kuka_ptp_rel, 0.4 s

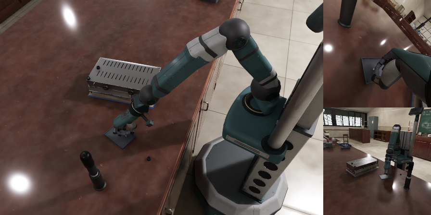R joints -43 28 106 8 6, 474 418 14, -4 5 -100, 78 62 0, 0, tips 18 39 106, 19 52 108, 7 44 66. Torso joints 439. Base. Camera 13 847 944, 34 -53 -78, -84 -53 -1

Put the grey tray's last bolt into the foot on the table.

PTP_REL {A1 -3.45, A2 -3.68, A3 6.13, A4 -3.21, A5 -12.08}
